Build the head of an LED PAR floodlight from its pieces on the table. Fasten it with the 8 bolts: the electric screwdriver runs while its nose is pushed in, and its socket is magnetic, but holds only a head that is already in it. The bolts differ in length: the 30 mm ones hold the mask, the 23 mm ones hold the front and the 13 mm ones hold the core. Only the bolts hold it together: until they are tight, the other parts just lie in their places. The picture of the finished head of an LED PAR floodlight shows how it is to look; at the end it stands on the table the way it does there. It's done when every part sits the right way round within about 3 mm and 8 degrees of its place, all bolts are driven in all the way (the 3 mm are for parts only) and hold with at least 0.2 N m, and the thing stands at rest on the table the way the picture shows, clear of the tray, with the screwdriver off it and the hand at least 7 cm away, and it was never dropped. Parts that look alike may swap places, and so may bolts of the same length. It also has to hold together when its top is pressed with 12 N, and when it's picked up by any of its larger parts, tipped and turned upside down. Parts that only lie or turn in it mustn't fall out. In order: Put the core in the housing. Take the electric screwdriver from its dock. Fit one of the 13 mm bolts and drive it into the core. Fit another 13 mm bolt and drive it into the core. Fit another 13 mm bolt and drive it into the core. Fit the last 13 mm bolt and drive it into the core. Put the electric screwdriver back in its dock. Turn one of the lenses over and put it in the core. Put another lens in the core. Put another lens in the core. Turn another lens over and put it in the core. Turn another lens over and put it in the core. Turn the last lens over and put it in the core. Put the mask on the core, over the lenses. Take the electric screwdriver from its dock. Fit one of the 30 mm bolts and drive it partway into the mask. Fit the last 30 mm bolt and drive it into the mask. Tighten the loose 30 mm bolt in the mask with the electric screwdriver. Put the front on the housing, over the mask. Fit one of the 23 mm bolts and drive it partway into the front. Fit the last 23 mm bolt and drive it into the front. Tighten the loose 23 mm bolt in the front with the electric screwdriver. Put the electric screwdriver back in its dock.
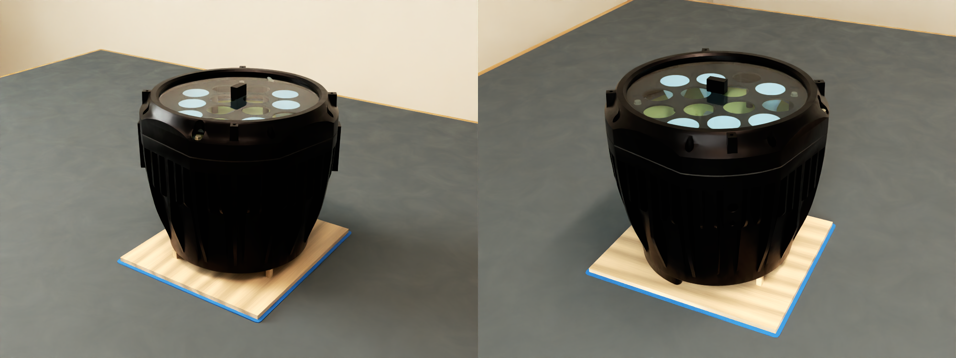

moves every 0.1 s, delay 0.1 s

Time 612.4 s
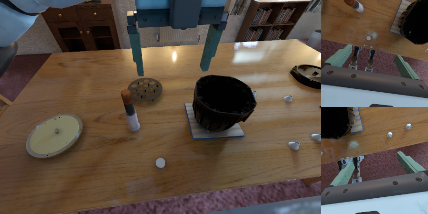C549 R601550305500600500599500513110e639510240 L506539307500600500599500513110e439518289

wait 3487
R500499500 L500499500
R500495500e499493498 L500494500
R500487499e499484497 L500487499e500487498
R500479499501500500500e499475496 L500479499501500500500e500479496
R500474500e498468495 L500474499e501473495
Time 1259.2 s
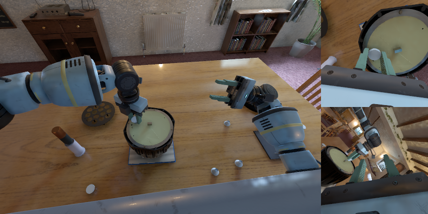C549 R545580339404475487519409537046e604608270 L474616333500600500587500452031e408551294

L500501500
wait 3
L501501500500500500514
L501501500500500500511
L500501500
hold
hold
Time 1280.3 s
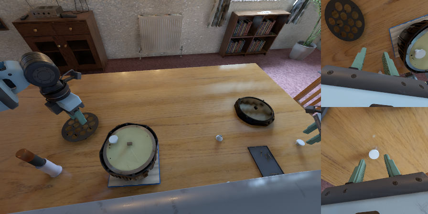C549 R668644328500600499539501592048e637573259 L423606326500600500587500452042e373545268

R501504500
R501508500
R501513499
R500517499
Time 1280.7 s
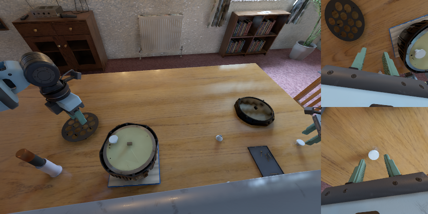C549 R669646328500600499539501592048e637574260 L423606326500600500587500452042e373545268

R500517499
R500515499
R500512500
R500508501
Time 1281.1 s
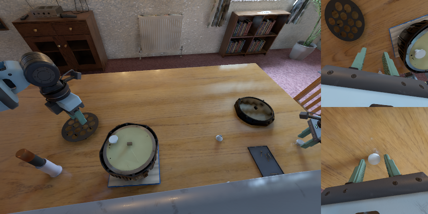C549 R669653327500600499539501592048e635577261 L423606326500600500587500452042e373545268

R500505501
hold
R500501500
R500500500500500499460
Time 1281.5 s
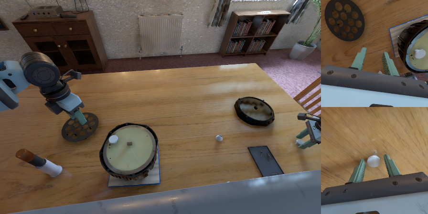C549 R669655328500600499539501592048e633579263 L423606326500600500587500452042e373545268

R500500500500500500460
R500500500500500500460
R500500500500500500467
hold
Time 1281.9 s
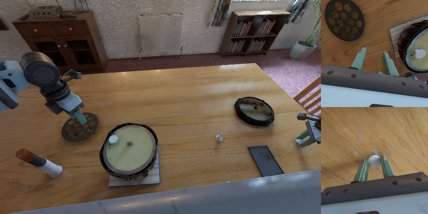C549 R669655328500600499539500592031e633579263 L423606326500600500587500452042e373545268

hold
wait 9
L498500500
R500498500 L493500499
R500495500 L487500498
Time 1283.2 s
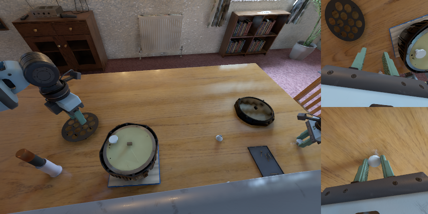C549 R669655328500600499539501592031e633579263 L423606326500600500587500452042e373545268

R500492499 L481500497
R499490499 L475500497
R500490499 L472498497
R500491500 L472495497
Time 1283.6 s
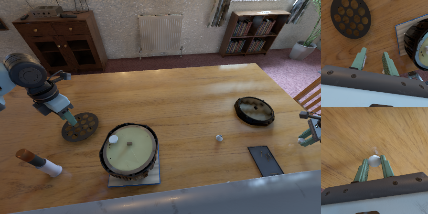C549 R669651328500600500539500592031e635577261 L413606325500600500587500452042e369546263

R500493500 L477492498
R500495499 L483491499
R501498499 L490492500
L496493500
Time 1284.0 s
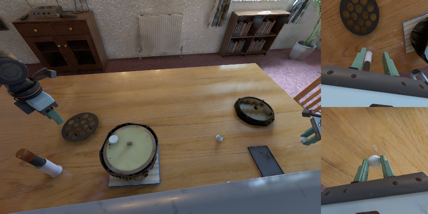C549 R669649327500600499539501592031e636575260 L404603324500600500587500452042e366545258

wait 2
L500500500
hold
B498501500
B491506500
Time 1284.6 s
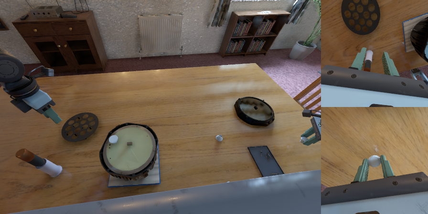C549 R669649327500600499539501592031e636575260 L404601324500600500587500452042e365545257

B480514500
B468522500
B460527500
B457529499
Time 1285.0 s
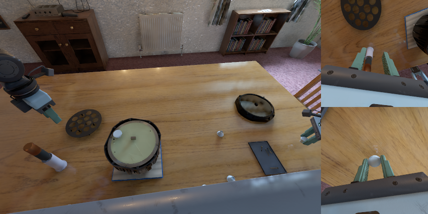C549 R668649327500600499539501592031e635575259 L403601324500600499587500452042e365544256

B458528499
B464525500
B473519500
R500501502 B485510500
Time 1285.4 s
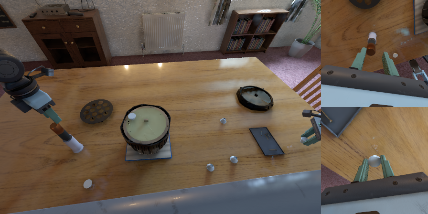C549 R669649328500600500539500592031e636575261 L404601324500600500587500452042e365545258

hold
hold
hold
hold
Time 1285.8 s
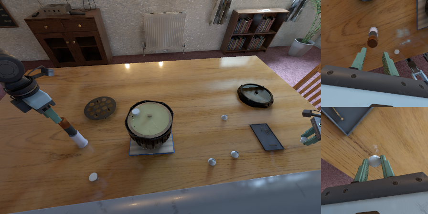C549 R669649327500600499539501592031e636575260 L404601324500600500587500451042e365545257

hold
hold
hold
hold
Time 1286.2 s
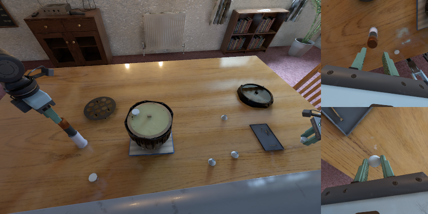C549 R669649328500600499539500592031e636575260 L404601324500600500587500452042e366545257

hold
hold
hold
hold
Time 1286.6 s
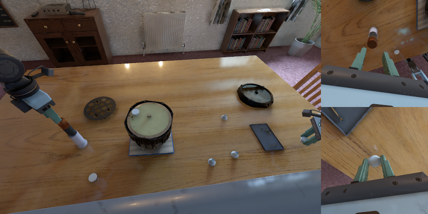C549 R669649327500600499539501592031e636575260 L404601324500600500587500452042e365545257

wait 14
R498499500
R494497501
R487493503500499500500
R479488504500497500500
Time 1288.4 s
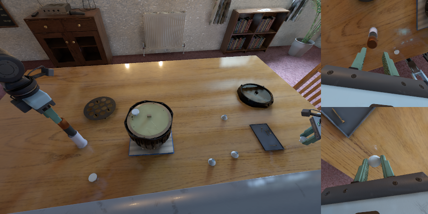C549 R667648328500600499539500592031e636575259 L404601324500600500587500452042e365545257

R472484503500497500500
R466479503500497501500
R461476504500496501500
R458475505500495501500
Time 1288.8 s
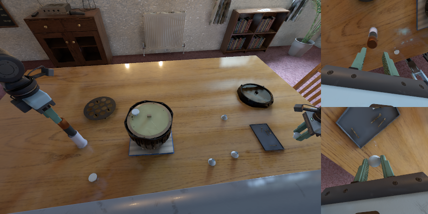C549 R654640329501600500535500594031e639571255 L404601324500600500587500452042e365545257

R458476506499495501500
R458476507499496500500
R458475508500496500500
R457475509500495501500
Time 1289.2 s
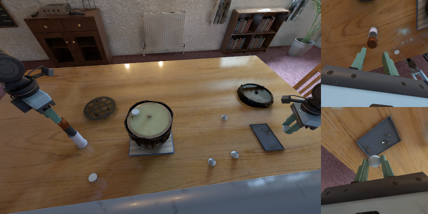C549 R635629332501600499528500596031e640567255 L404601324500600500587500452042e365545257

R456476509500495501500
R456478507500496500500
R457479506500496500500
R457480506500495500500
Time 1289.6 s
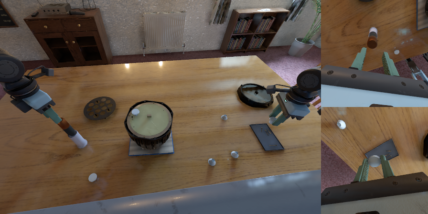C549 R616619335501600500521500598031e638571260 L404601324500600500587500452042e365545257

R455481506500495500500e486508523
R452483508499496501500e486501527
R451484509500496501500e486494529
R450487508500495500500e485491529
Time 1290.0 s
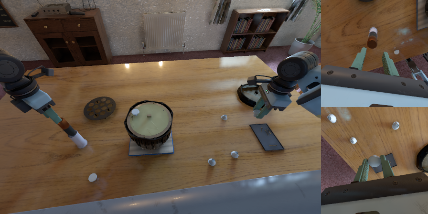C549 R596611339501600499515501599031e632573271 L404601324500600500587500452042e365544257

R449490507500495500500e483490529
R450494506500496501500e481492529
R450496506500496501500e479492528
R450498506500495500500
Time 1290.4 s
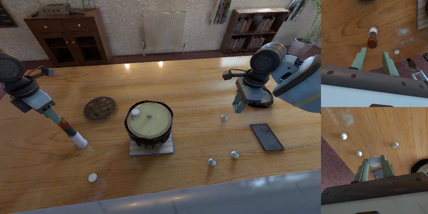C549 R574607341501600499508501600031e624569283 L404601324500600500587500452042e365544257

R449499506500495500500e472496528
R449502507500496501500e470495527
R449499508500496501500e467495526
R451500507500496500500e466493524
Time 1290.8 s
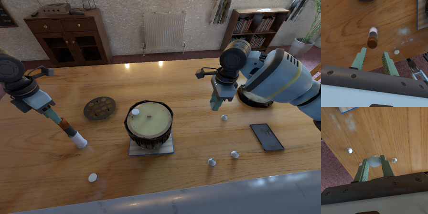C549 R551607345500600499501501600031e612568296 L404601324500600500587500452042e365545257

R453500507500495500500
R453499508501495501500
R452500507501496500500
R450501506500496500500
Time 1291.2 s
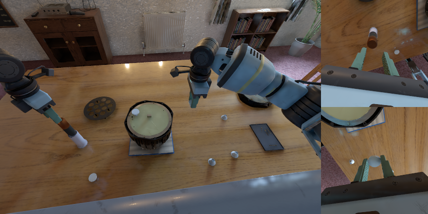C549 R530607348500600499494501600031e596566306 L404601324500600500587500452042e365545257

R449501505500495500500e456496514
R450502506501495500500
R453501507501496501500
R455500507500496501500
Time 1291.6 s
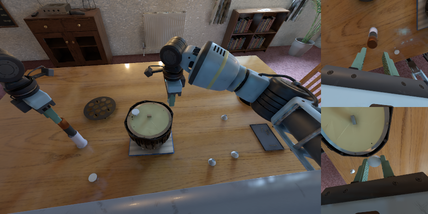C549 R508607351501600500487501599031e576565312 L404601324500600500587500452042e365545257

R459501506500496500500
R466505505501497500500
R475509504501498500500
R485512503
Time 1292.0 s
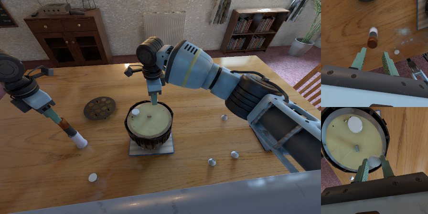C549 R491609353501600499482501598031e558563313 L404601324500600500587500452042e366545257

R492512502
R497509501
R499505500
R500502500
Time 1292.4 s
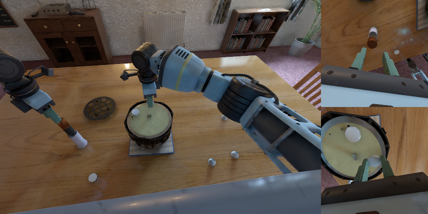C549 R488613354501600500482500598031e552565312 L404601324500600500587500452042e365545257

hold
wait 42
R500501500
R500502500
R499503500
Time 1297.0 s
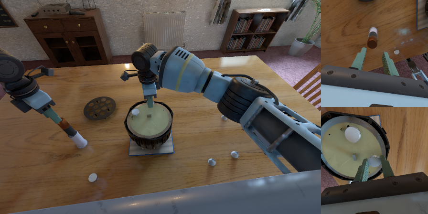C549 R488614354501600500482500598031e553565312 L404601324500600500587500452042e365545257

R499503499
R499504499
R500505500
R500504500
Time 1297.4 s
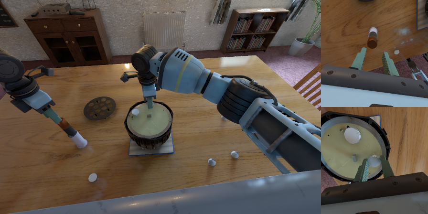C549 R488615354501600500482500598031e552566312 L404601324500600500587500452042e365545257

R500503500
hold
hold
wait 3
R500500499500499500515
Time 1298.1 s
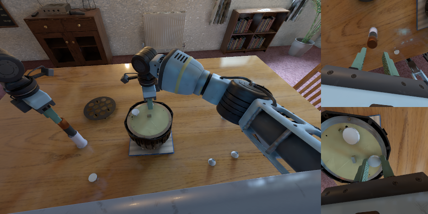C549 R488616354501600500482500598031e552566312 L404601324500600500587500452042e365545257

R500500499500499500511
R500500500
hold
hold
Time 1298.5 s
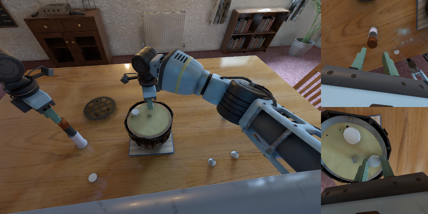C549 R488616354501600500481500598037e552567312 L404601324500600500587500452042e365545257

hold
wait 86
L500500500500500500506
R500499500 L503500497
R500498500 L506500492
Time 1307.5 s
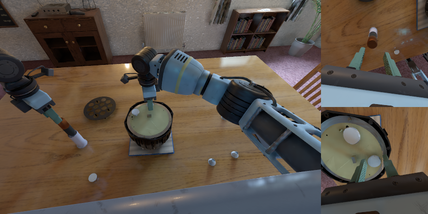C549 R488616354501600500481500598042e552566312 L404601324500600500587500452048e365545257

R500494500 L510500486500499500500
R500489500 L515500481
R503486500 L519502475500498500500
R509485500 L522507469
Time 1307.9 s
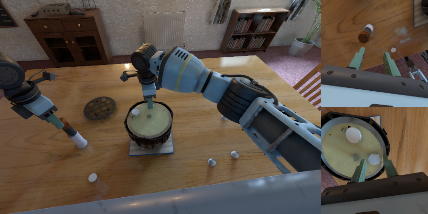C549 R488613353501600500481500598042e552565312 L409601317500600500588500453048e364545255

R517485502e518492504 L524514467500498500500
R525486503 L523520468500498500500
R535491505 L519527472499498500500e499507496
R542494506 L516533477499498499500
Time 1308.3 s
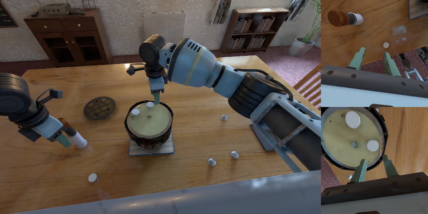C549 R497606354501600500481500598042e560562313 L419608303500600500589501455048e362547251

R547499506 L514539480500498499500
R549505505 L513543481500498500500
R549501506 L513541484500498500500
R549500506 L513541485500498500500e505517507
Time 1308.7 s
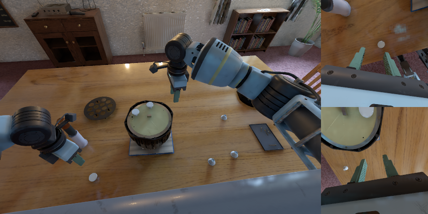C549 R517607357501600500481500598042e576564312 L425626295500600500591500458048e363554252

R549500507 L511536487
R547500507 L509530490500499500500
R542499506 L506522493
R536501504 L504515494500499500500
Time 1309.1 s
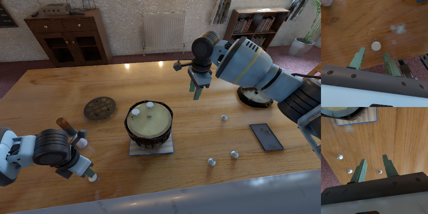C549 R538606360501600500481500598042e592564308 L430641289500600500592500460048e365561254

R528500503 L502508497
R520500501 L501503499
R511500501
hold
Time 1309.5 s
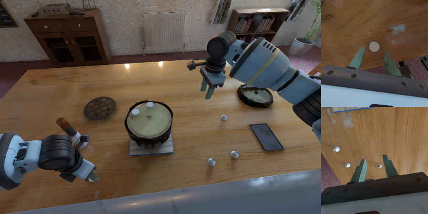C549 R549607361501600500481500598042e600563305 L431644288500600500592500461048e366564255

R500500500
hold
hold
hold
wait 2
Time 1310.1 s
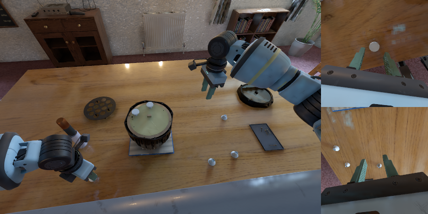C549 R550607361501600500481500598042e601563304 L431644288500600500592500461048e366564255

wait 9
L500502500
L500505500
L500508500
L500511501
L500514500
